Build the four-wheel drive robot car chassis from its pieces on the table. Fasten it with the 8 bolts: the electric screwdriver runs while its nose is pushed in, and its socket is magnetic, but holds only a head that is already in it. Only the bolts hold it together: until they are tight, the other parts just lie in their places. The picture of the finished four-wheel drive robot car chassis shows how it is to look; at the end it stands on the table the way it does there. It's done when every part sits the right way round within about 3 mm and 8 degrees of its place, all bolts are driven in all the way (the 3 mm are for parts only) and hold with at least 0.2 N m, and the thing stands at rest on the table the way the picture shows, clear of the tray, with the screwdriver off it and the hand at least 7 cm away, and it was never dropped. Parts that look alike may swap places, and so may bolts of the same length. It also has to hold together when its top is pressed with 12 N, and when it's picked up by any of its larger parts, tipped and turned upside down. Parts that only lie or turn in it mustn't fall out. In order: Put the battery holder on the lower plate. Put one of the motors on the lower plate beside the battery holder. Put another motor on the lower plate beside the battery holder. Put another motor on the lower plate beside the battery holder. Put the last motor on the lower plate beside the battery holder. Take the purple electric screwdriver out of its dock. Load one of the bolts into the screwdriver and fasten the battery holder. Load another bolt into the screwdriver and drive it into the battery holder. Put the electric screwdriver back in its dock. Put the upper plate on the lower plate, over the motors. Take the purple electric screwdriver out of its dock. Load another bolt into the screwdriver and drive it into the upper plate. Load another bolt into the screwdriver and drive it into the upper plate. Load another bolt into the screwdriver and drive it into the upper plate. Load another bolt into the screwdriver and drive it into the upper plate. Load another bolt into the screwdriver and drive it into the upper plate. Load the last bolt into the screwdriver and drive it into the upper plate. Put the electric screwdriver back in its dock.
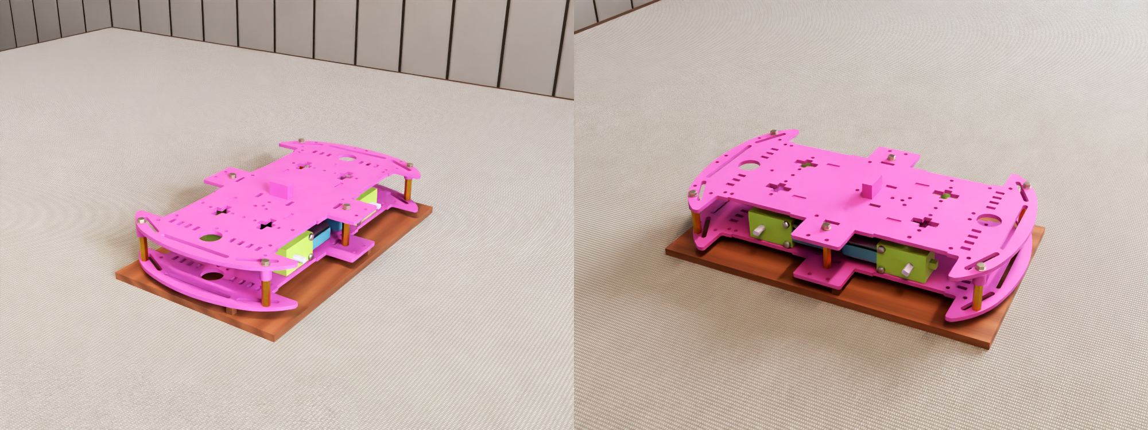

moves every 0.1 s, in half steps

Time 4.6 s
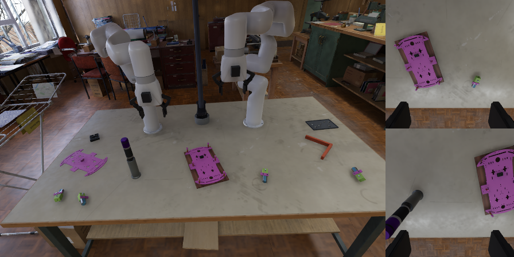C533 R448606441501600499600499498089e394543533 L534591451500600500600500498089e596540536

hold
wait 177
R496502502500502500489
R481508511504512500500
R462518525508524497500
R442526536512536497500
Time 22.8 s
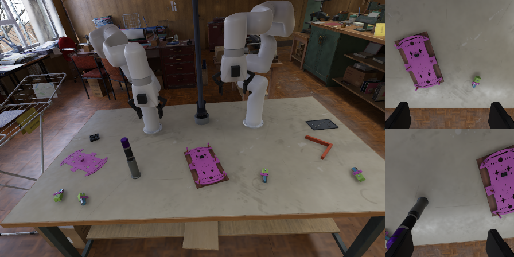C533 R442608444502600503599499485080e392543535 L534591451500600500600500498089e596540536

R429534545516544497500
R421538551518548497500
R415538556518550497500
R417536555516550497500
R415536556514550499500
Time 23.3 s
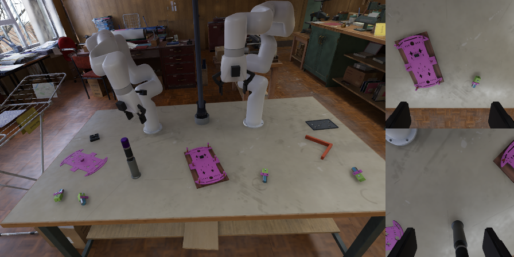C533 R421618458510598515583501443078e385549548 L534591451500600500600500498089e596541536

R415538554514550503500
R413538552514550505500
R415540552512550505500
R417544553512550507500
R417544555511550509500
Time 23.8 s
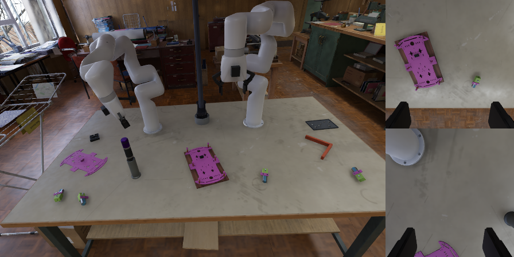C533 R398629472514597522548512413078e388553562 L534591451500600500600500498089e596540536

R417542553511548511500e525512540
R413538552509550511500
R413536552507548512500
R409532550505550514500
R415536550505550514500
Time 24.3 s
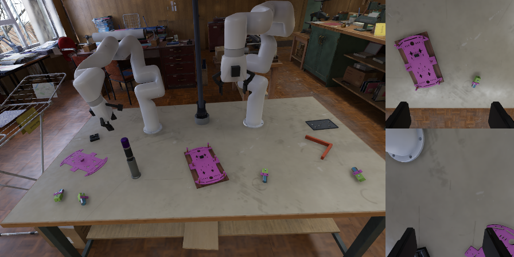C533 R375639486515597521503521402078e396555571 L534591451500600500600500498089e596541536

R417538549503548514500
R417540551501548516500
R415540550499550516500
R415542548497550514500
R415540544495548514500e513490489
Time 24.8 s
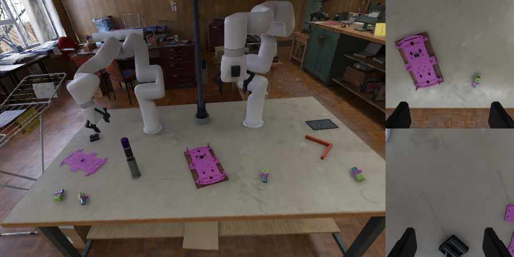C533 R353650499512598515457519412078e404552571 L534591451500600500600500498089e596541536

R413540544493550516500
R413538546491550517500
R411540550489552515500
R413538548489548515500
R417534543489544515500e481494483
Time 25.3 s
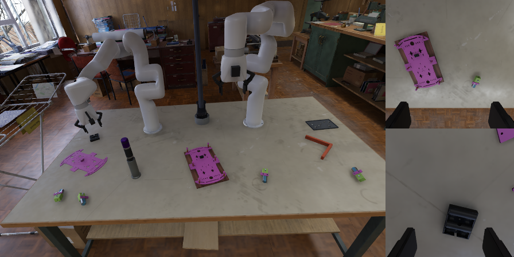C533 R333659510506600504423507436078e404549565 L534591451500600500600500498089e596541536

R440524530491532513500
R457516521495522510500
R478506505498510506500
R490500501
hold
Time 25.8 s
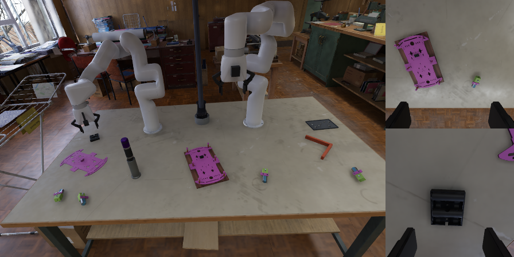C533 R323663515500600500413500451078e401549564 L534591451500600500600500498089e596541536

hold
hold
hold
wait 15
R504512498500504500500
R510526495500508500500
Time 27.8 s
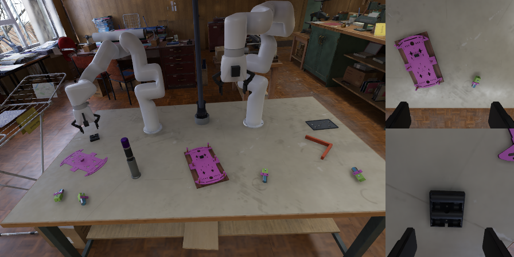C533 R324665515500600500412500452078e400549563 L534591451500600500600500498089e596540536

R514538493500506500500
R510542495500504500500
R508542495
R502536500
R502528500
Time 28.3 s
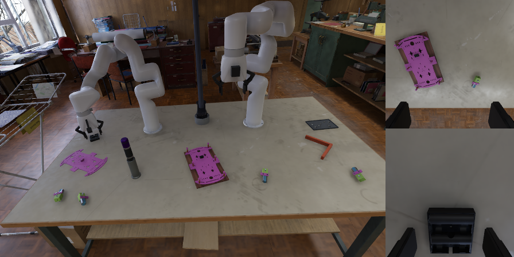C533 R326675514501600500411501455078e394550561 L534591451500600500600500498089e596541536

R500516502498502502500
hold
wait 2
R500500500500500500460
R500500500500500500460
R500500500500500500460
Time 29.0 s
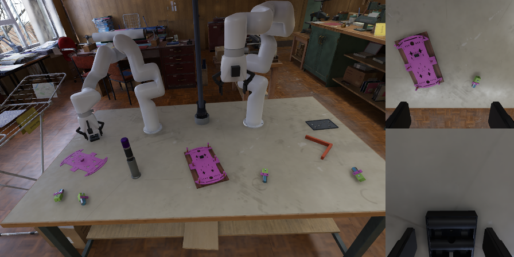C533 R326676514500600499411499455078e393550561 L534591451500600500600500498089e596540536

hold
R500500500500500500460
R500500500500500500460
R500500500500500500460
R500500500500500500490
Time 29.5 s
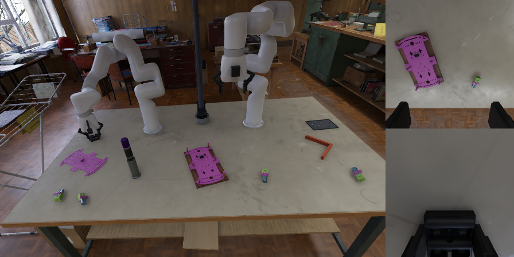C533 R326676514500600499411499455054e393550561 L534591451500600500600500498089e596540536

R500500500500500500490
R500500500500500500490
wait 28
L500500500500500500460
R498486500 L503510492500488500460
R498464500 L509522483500474498460
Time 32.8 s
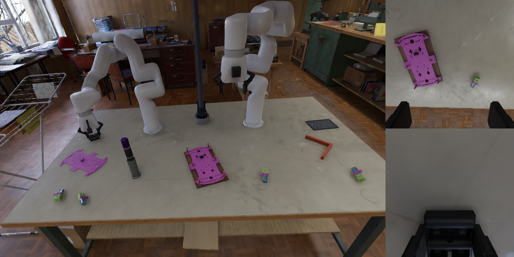C533 R325674514499600499411499455054e394550561 L534592450500600500600500504084e596540536

R502444496502496500500 L516538471500456496460
R516436493506492500500 L521548461498442496460
R539434483512482499500 L529566454500426496500
R565440476520472501500e556500522 L531574452500418496500
R580448471526462502500 L531574456498420496500
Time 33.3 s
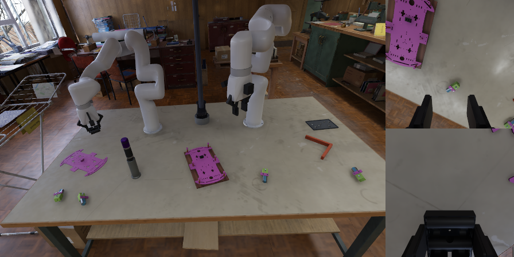C533 R333660511497600506417501444054e408547563 L540605440504600501584496554043e591539532

R587456474528460502500 L526564462498428496500
R588456470530460502500 L520548473498446498500
R590452464530458502500 L519538479498460498500
R589452458530458502500 L515530479498466498500
R589454456528458500500 L513534479500466498500
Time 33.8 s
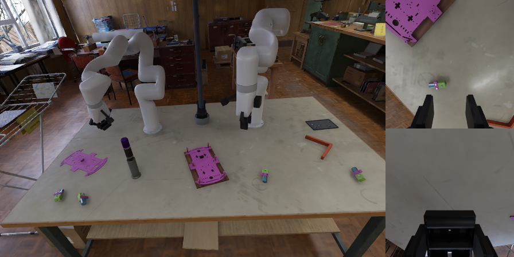C533 R358646501485594530445518418054e414551570 L546619432505600503545495589040e586539527

R591456456528458496500 L512542473498456498500
R591460458526460494500 L518550467498442496500
R593468456525458490500 L522556463500434496500
R593476458523458486500 L522554463498436496500
R593480458521460485500 L520544469498450498500
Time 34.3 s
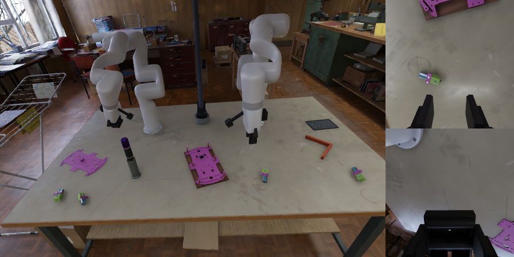C533 R382638490477588542480539410054e408547564 L551632423507600505494495600040e581539518

R596484460521462483500 L515534479500464498500
R597484458521460483500 L515526479498466498500
R595484456519460481500 L515530479498464498500
R595488454517460479500 L518542473500452498500
R593494456515460479500 L524554462500438496500
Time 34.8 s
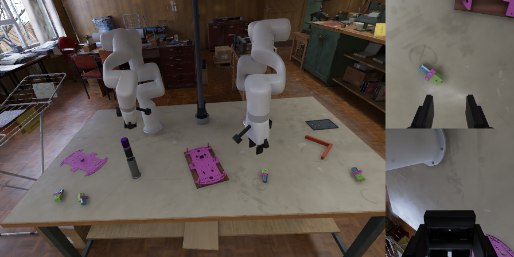C533 R407634479474584548520553418054e406542547 L555642417506600507457496590040e577541510

R597498454513460479500 L529566456498424496500
R597498452509460477500 L531572456498420496500
R597500452506460476500 L529570458498424496500
R595504454506460474500 L524562462500434496500
R595510458504462476500 L516544471498450496500
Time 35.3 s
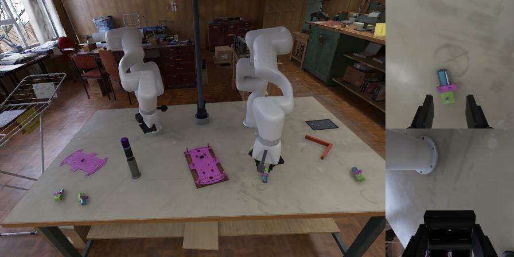C533 R432634467474585545558551437054e413539531 L563659406504599511410499544040e572547494

R597512458502460474500 L511530479498466498500
R596516460502460474500 L505516488498482500500
R593520458498460474500
R594524460494458476500
R594528462490458477500 L500500502
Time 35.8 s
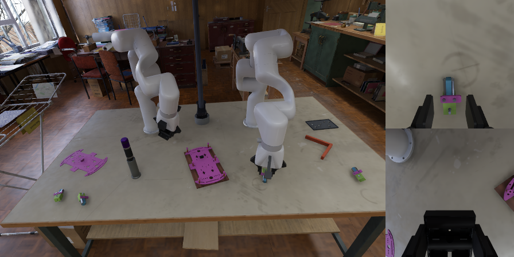C533 R457639456478591535586535464054e423539520 L564662404503599510406500533040e571549490

R596534460488458477500
R593540456484458477500 L500500500
R591542456480458477500
R592542460480458475500
R592540460478456475500
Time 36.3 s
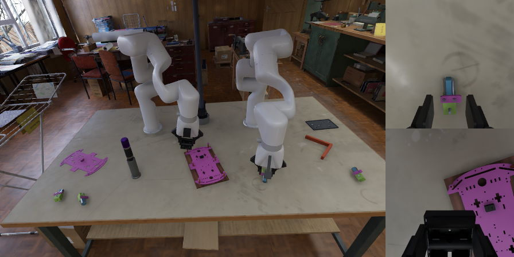C533 R479649447486597518599516494054e432542513 L564662404503599510406500533040e571549490

R587538458478458477500
R582540461480462477500
R576542465483466479500e537516480
R550544475487476487500
R527542488
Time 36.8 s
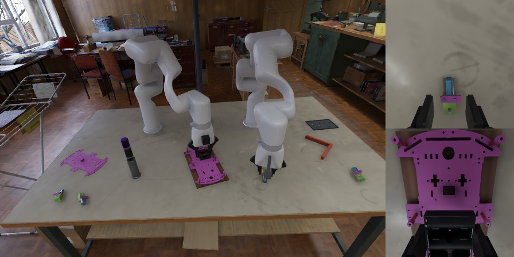C533 R499660438499600501597501525054e440546507 L564662404503599510406500533040e571549490

R506528494496498496500
hold
hold
hold
hold
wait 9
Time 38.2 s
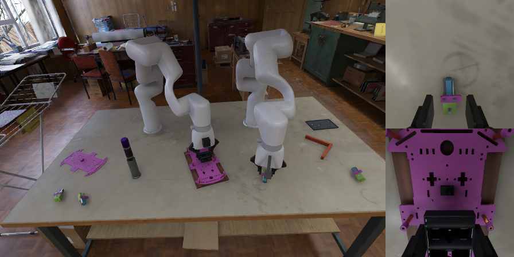C533 R500663437501600499597499525054e442547506 L564662404503599510406500533040e571549490

R498510500502500500500
R494524500
R492536501502500502500
R498536500
R500530500
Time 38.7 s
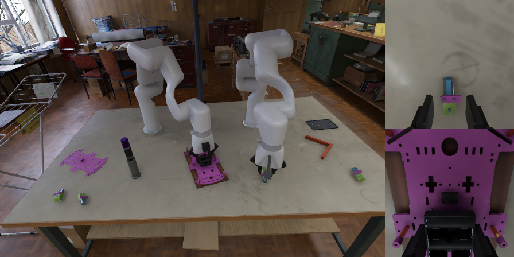C533 R499671437500600501597500526054e444549503 L564662404503599510406500533040e571549490

R498518498
R498510498
R500508500
hold
R498506500
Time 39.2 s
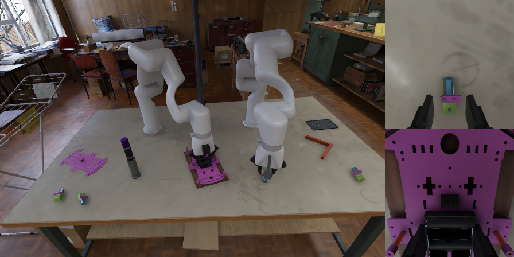C533 R499672437500600500597500526054e445550502 L564662404503599510406500533040e571549490

hold
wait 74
R498502500500500500514
R498502500500500500512
hold
hold
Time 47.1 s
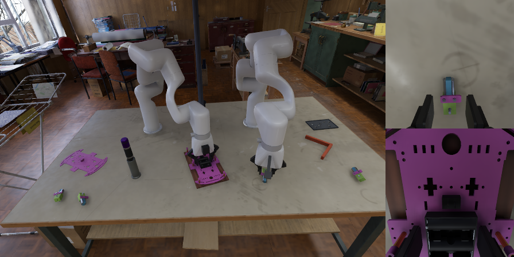C533 R498673437500600500597500526066e445550502 L564662404503599510406500533040e571549490

R502496500 L500504500
R502480500 L500518500500498498500
R502462500 L500534502500496498500
R502446498 L498540504500496500500
R498444500 L500538504e487512485
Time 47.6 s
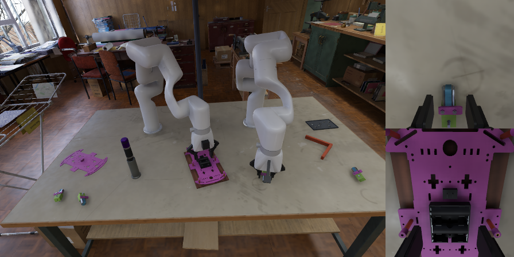C533 R499666437500600500597500526066e442547505 L564668404504599510405500531040e570551488

R500448498 L500540506500496500500
R500466498 L502538504
R502484500 L504524500500498500500
R502492500 L502512500
hold
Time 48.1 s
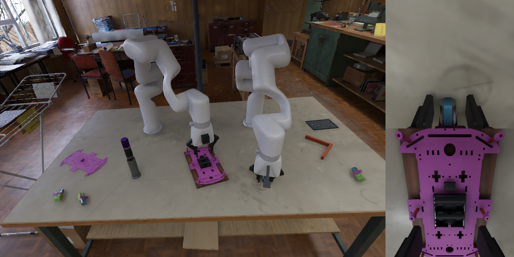C533 R499658437500600500597500526066e439545507 L564675405503599511404500530040e567554484

hold
hold
L500500500500500500460
hold
hold
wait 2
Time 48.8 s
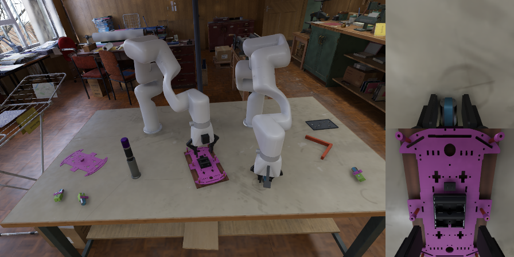C533 R499658437500600500597500526066e439545507 L564676405503599511404500530030e568554484

hold
hold
hold
hold
hold
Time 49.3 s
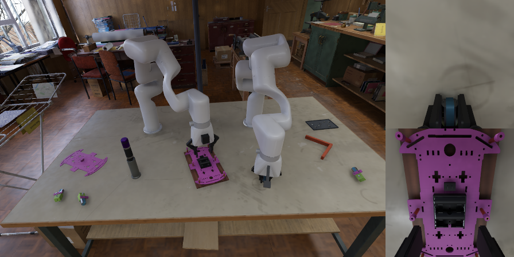C533 R499658437500600500597500526066e439545507 L564676405503599511404500530019e568554484

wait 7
R500500500500500500470
R500486504502506494500 L500486500
R499466512501512486500 L500466498
R497442518500520476500 L496444498500500502500
R498428526502526470500 L492436507502498504500
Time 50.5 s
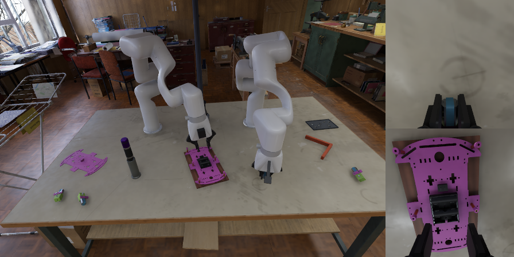C533 R498650440513599500598487515038e434542512 L564668405502599511404499529019e569551487

R496420526502530466500 L473434516503498512500
R494418532502532464500 L452438527505498522500
R492424529504532466500 L432448536506498530500
R494418526504532466500 L425452543506496534500
R494420524504530466500 L421456545508496536500
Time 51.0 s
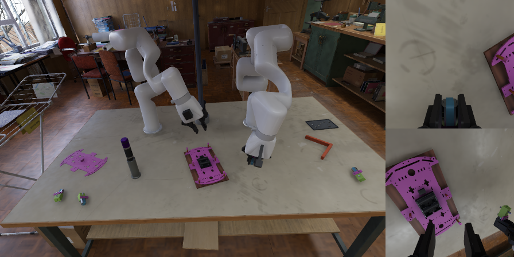C533 R497630447540592495591460489036e416539531 L551654412483598513406480527019e574545498

R494424524502528466500 L421462545508496538500
R495436522502524472500 L421462545508496538500
R499450518503518480500e454512537 L423460543506496538500
R499474512501510488500 L423458545506496536500
R498488504 L421460547508496536500
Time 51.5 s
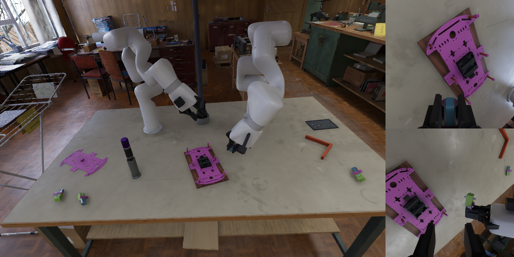C533 R496615452558581486576441472036e403541543 L530643424453586518416450522019e577542506

L423460545508496536500
R500498500500500500500 L422458541508496538500
L426456537506496536500
L428462537506496534500
L436468532506496528500
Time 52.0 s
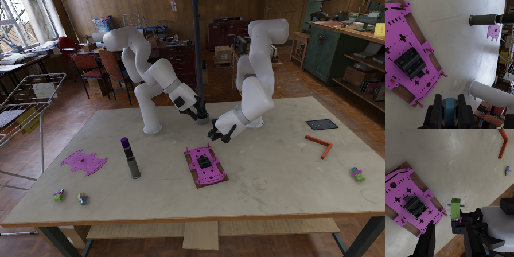C533 R496615452558580486576441472036e403541544 L508632436426564521437423515019e578540512

L459480521503498518500
L479488511503498512500
hold
hold
hold
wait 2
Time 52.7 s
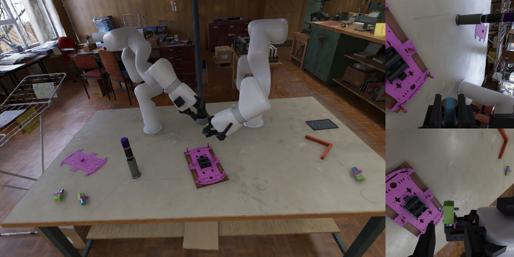C533 R496615452558580486576441472036e403541544 L504630438422559521443419513019e578540513

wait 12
R502504500
R510518499500500496500
R516532501499500492500
R520538499498500494500
R524534496
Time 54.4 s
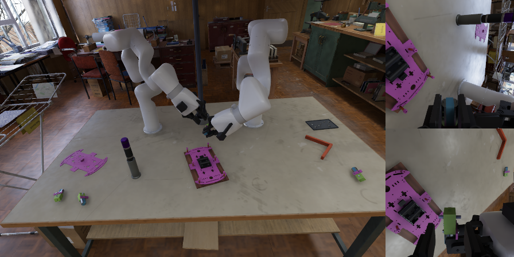C533 R499621452561578486574438473036e405540540 L504630438422559521443419513019e578540513

R524532498
R522526499500500498500
R516518499
R508514499
hold
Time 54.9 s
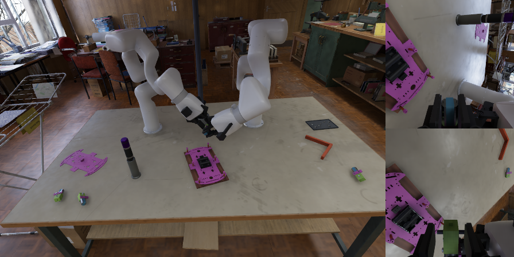C533 R503627451561578486573438473036e409539534 L504630438422559521443419513019e578540513

hold
R502500500
R500500500500500500464
R500500500
hold
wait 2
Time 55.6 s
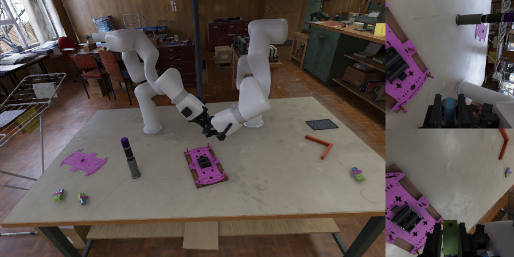C533 R504627451561578486573437473018e409539534 L504630438422559521443419513019e578540513

hold
hold
hold
hold
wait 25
L500498500500500500517
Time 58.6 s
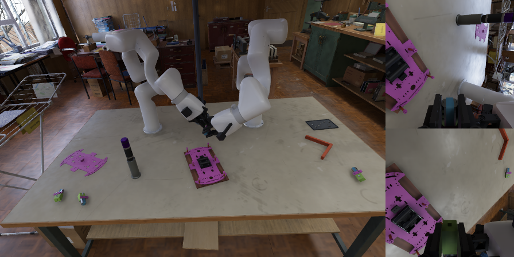C533 R504627451561578486573437473018e409539534 L504630438422559521443419513019e578540513

hold
hold
L500502502
hold
L512494497
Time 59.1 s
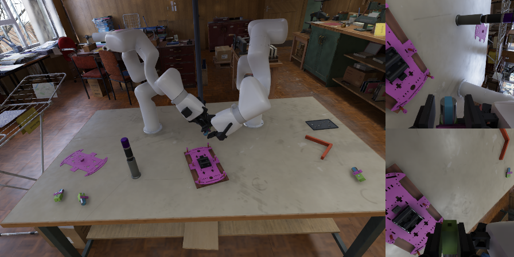C533 R503627451561578486573438473018e410539534 L504630438422559521443419513036e578540513

L528482492
L547466485
L559460484502498500504
R494506500501494508500 L575474483508488503500
R486518499501488518500 L589494484516474505500
